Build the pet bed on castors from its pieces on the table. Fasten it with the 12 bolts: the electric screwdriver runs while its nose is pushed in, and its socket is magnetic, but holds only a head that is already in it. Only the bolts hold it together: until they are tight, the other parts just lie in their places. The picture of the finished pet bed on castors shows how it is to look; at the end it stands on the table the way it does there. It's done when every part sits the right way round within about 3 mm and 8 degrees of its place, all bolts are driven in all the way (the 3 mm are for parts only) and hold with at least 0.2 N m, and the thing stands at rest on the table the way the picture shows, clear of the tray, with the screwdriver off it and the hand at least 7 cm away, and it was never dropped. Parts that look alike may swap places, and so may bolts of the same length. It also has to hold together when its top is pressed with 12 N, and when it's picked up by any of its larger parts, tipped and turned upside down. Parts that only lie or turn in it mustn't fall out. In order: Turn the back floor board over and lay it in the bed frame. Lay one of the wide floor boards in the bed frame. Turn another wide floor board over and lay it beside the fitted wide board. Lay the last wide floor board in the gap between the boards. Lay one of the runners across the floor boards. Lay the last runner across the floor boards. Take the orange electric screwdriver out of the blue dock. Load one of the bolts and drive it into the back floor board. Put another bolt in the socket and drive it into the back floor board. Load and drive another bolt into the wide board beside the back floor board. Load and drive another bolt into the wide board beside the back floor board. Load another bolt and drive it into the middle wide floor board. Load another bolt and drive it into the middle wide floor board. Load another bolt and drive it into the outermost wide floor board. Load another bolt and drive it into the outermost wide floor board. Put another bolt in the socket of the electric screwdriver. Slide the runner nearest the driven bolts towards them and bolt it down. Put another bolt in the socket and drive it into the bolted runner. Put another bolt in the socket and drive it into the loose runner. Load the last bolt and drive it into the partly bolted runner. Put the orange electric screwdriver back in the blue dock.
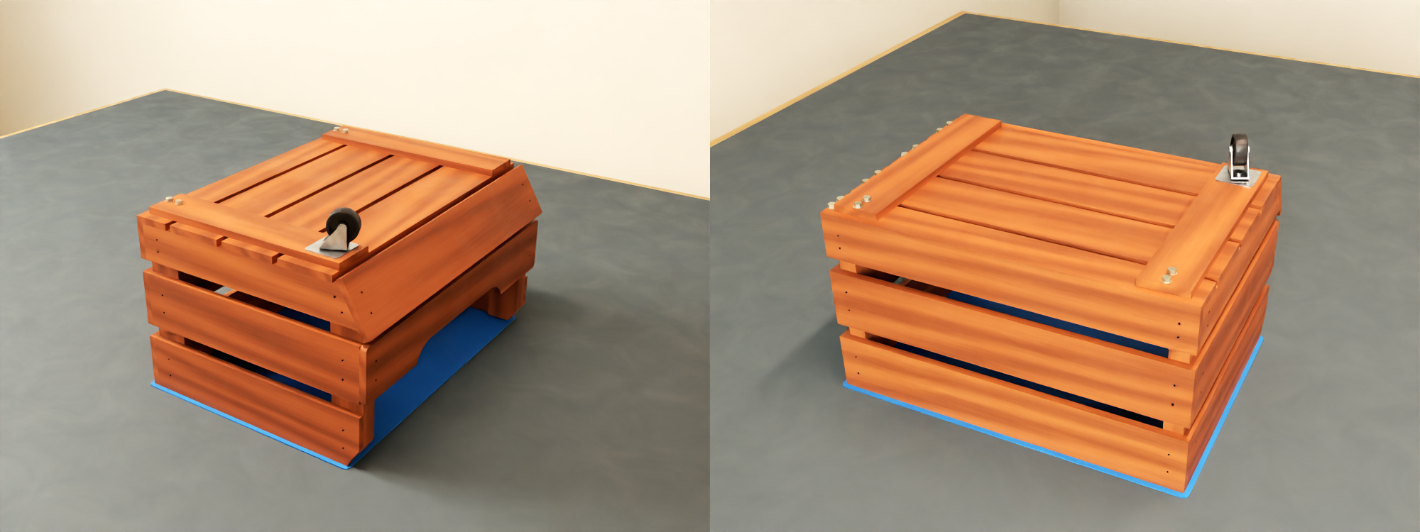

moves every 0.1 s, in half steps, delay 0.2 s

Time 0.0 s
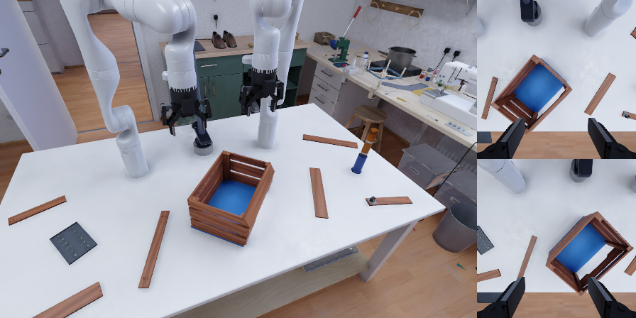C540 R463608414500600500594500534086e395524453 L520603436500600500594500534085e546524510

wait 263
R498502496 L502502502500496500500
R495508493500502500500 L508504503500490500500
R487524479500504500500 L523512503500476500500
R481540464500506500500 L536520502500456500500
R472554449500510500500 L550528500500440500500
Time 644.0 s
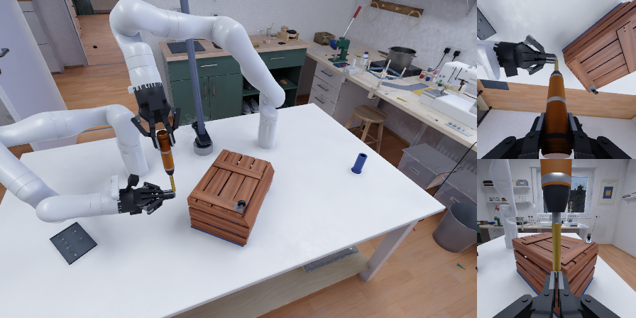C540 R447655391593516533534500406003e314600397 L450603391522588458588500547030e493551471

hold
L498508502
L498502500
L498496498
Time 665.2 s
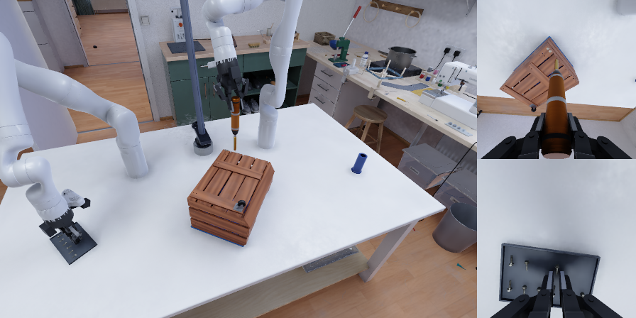C540 R362695374501600500586500448008e343549414 L501606451523588458588500547030e548523526

R500504502
R500506500
L500502500
hold
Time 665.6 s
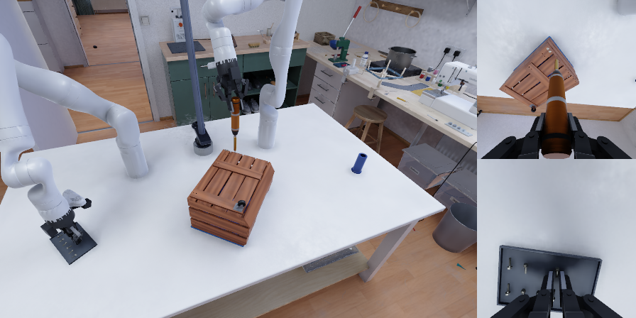C540 R362696375501600500586500448008e343549413 L500606451523588458588500547030e548523526

hold
hold
hold
hold
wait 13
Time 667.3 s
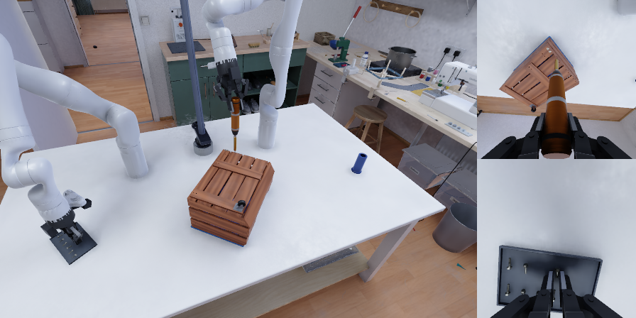C540 R362696375500600500586500448008e343549413 L500606451523588458588500547030e548523526

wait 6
L500498500
L500494500
L500490498
hold
hold
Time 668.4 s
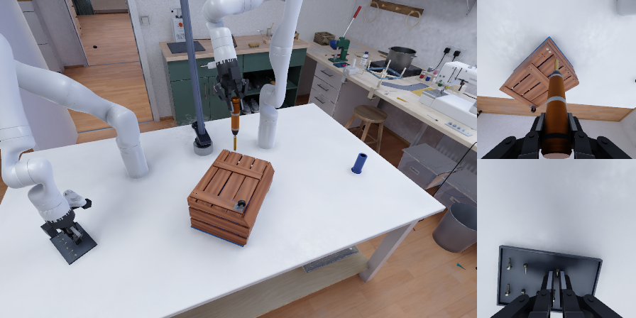C540 R362696375500600500586500448008e343549413 L500605451522588458588500547030e548523526

L500502500
L500504500
L500506500
hold
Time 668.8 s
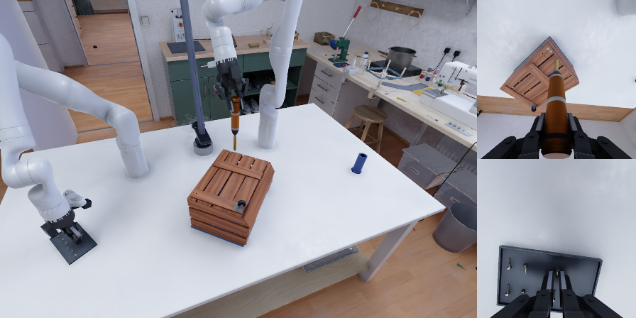C540 R362696375500600500586500448008e343549413 L500606451523588458588500547030e548523526

L500502502
hold
hold
hold
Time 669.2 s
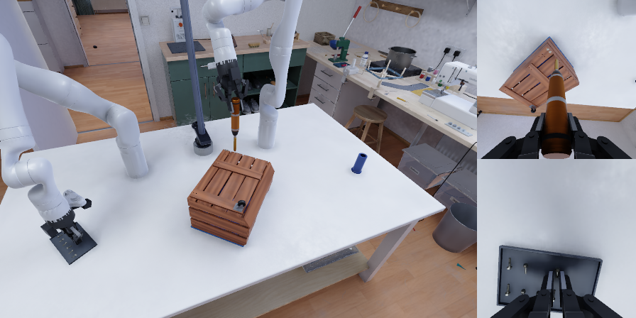C540 R362696375500600500586500448008e343549413 L501607451523588458588500547030e548523526

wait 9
L500500500
L500502502
L500504502
L500504500
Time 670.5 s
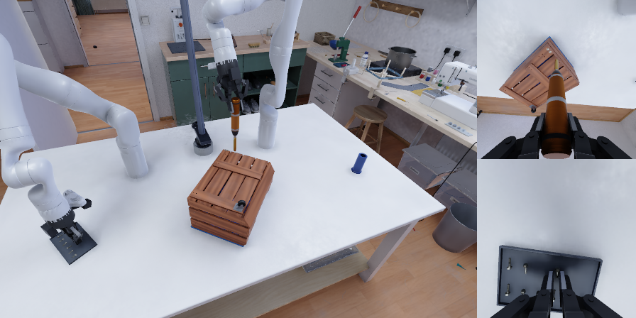C540 R362696375500600500586500448008e343549413 L501607451522588458588500547030e548523526

L500506500
L500508502
L500506502
L500510504
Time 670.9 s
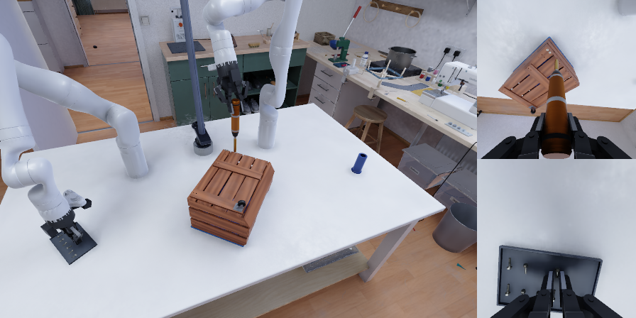C540 R362696375500600500586500448008e343549413 L501608451522588458588500547030e548523526

L500510502
hold
hold
L500508502
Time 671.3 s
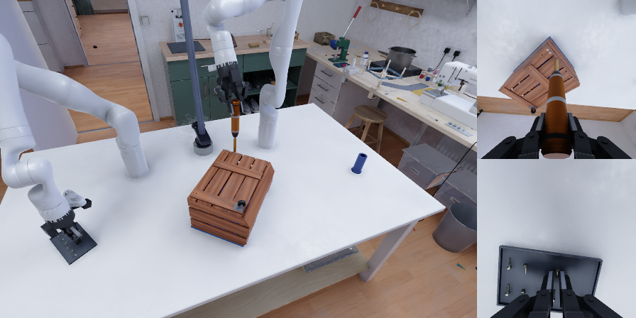C540 R362696375500600500586500448008e343549413 L501609452522588457588500547030e548523526

hold
hold
hold
hold
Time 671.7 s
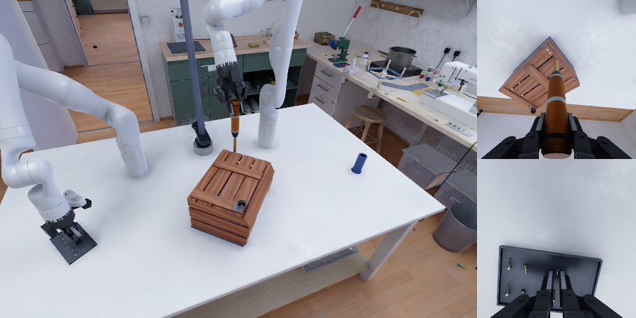C540 R362696375500600500586500448008e343549413 L501609452522587457588500547030e548523526

hold
hold
hold
hold
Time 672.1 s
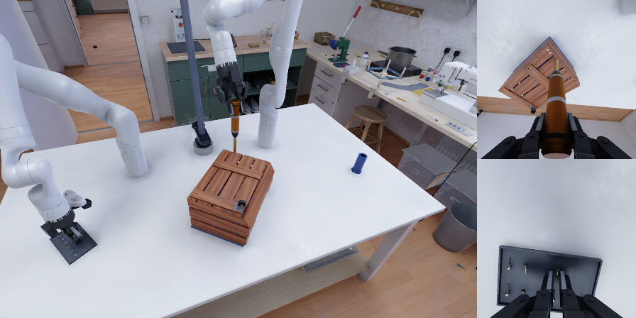C540 R362696375500600500586500448008e343549413 L501609452522587457588500547030e548523526

hold
hold
hold
hold
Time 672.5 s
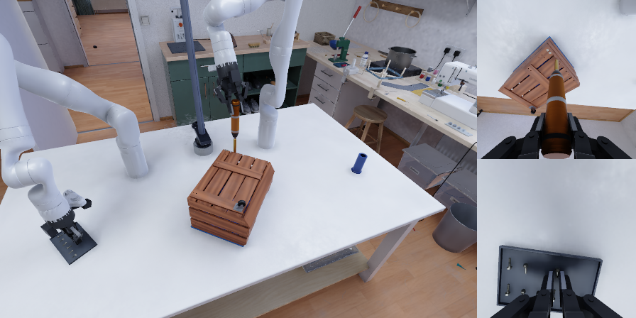C540 R362696375500600500586500448008e343549413 L501609452522587457588500547030e548523526

hold
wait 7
R500502500500500498495
hold
R500504500500500500492
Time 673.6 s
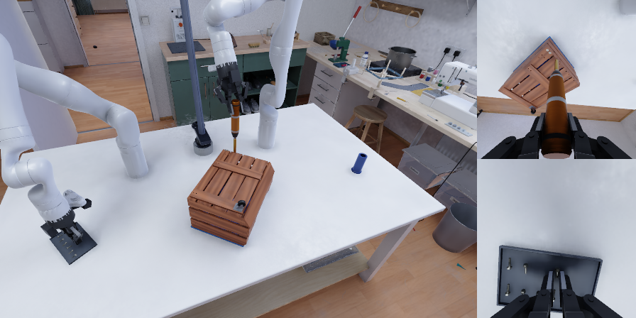C540 R362696375501600500586500448008e343549413 L500609452522587457588500547030e548523526

hold
hold
hold
hold
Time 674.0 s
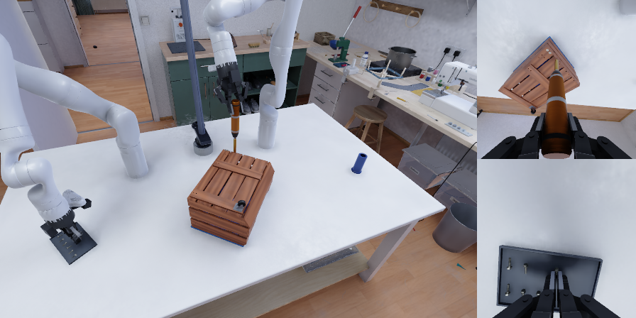C540 R362696375501600500586499448002e343549413 L501609452522587457588500547030e548523526

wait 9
R500502500500500500506
hold
hold
hold
hold
hold
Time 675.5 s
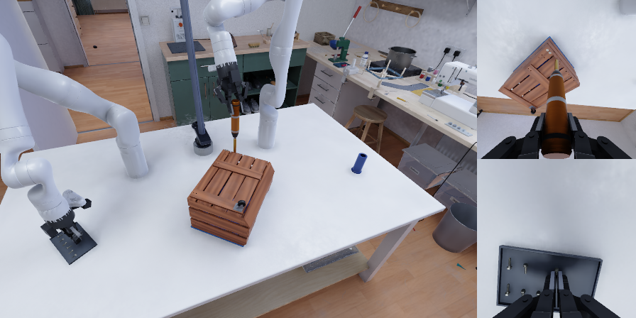C540 R362696375501600500586499448002e343549413 L500609452522587457588500547030e548523526

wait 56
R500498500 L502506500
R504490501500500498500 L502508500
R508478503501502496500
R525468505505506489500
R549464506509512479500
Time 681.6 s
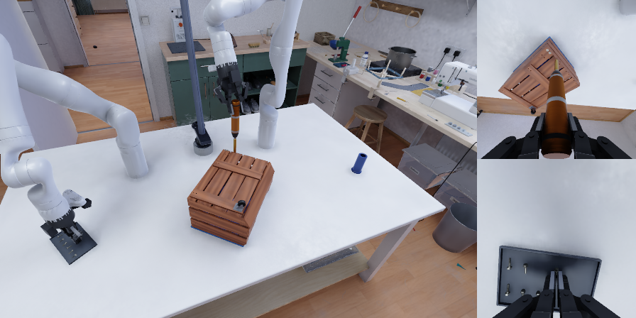C540 R362695375501600500586499448002e343549414 L501609451522588457588500547030e548523526

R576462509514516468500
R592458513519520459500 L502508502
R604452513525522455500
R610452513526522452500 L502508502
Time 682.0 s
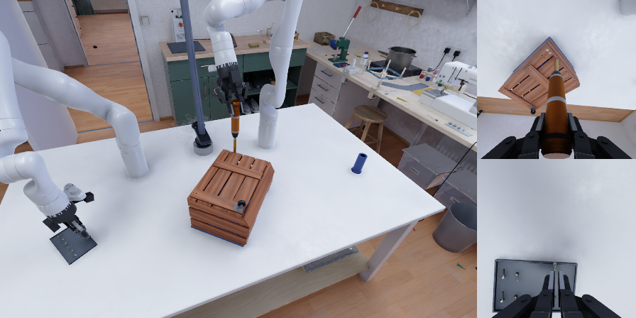C540 R375686377518598506579489440005e335550420 L501609451522588457588500547030e548523526

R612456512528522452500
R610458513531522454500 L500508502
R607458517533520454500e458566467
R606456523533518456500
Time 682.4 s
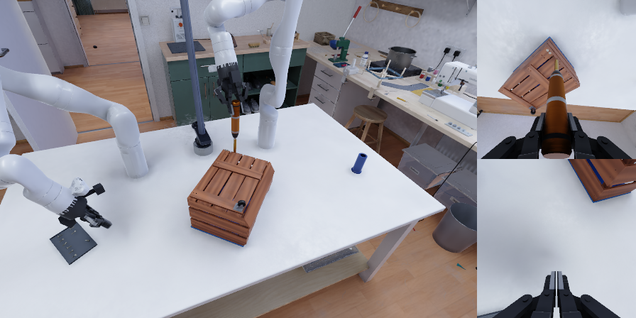C540 R398676379550584518562479425002e325560417 L501609452522588457588500547030e548523526

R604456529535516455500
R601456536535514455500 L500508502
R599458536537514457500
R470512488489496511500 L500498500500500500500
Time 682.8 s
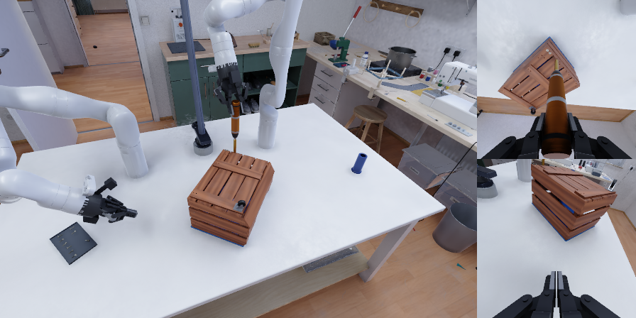C540 R417668383573563526548481414002e319570411 L501609452522588457588500547030e548523526

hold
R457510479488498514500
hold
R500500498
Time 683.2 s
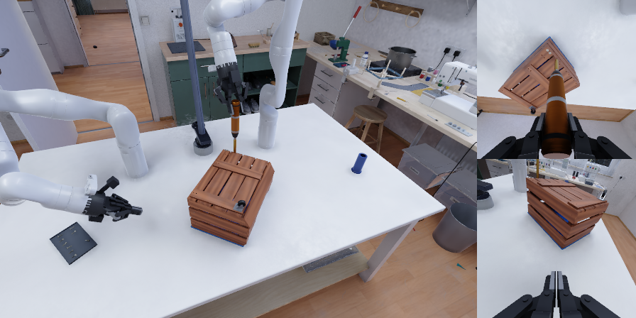C540 R418667384575560527546481413002e318572411 L501609452522588457588500547030e548523526

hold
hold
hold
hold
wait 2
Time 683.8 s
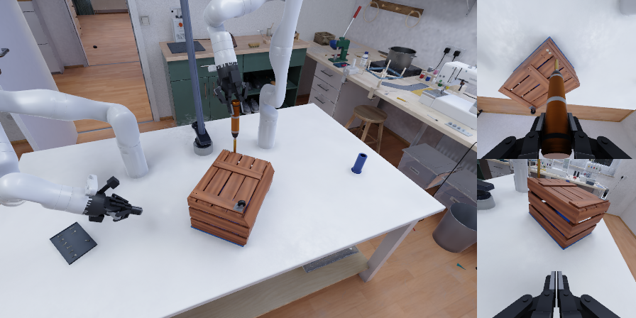C540 R419667384575560527546481413002e318572411 L501609452522588457588500547030e548523526

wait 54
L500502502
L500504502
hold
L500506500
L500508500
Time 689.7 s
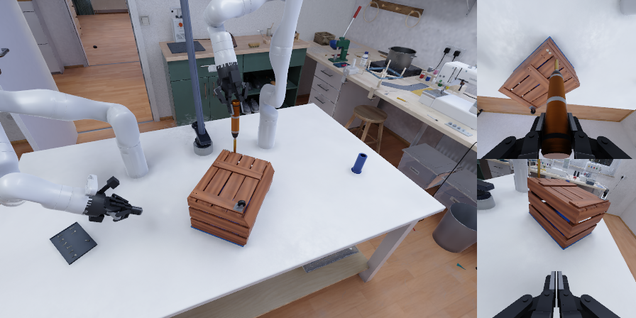C540 R419667384575560527546481413002e318572411 L501609452522587457588501547030e548523526

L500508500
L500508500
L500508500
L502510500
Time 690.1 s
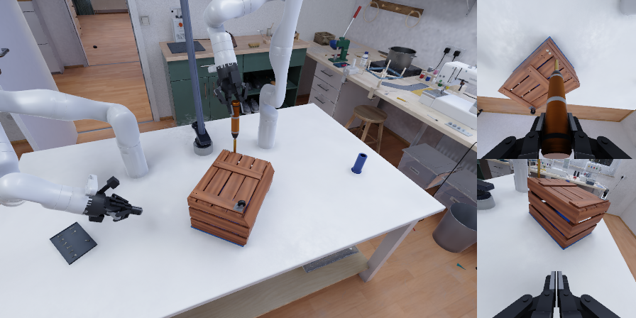C540 R419667384575560527546481413002e318572411 L501610452522587457588500547030e548523526

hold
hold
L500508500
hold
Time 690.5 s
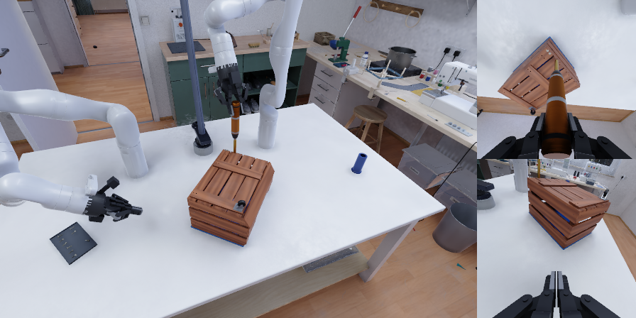C540 R419667384575560527546481413002e318572411 L501610452522587457588501547030e548523526

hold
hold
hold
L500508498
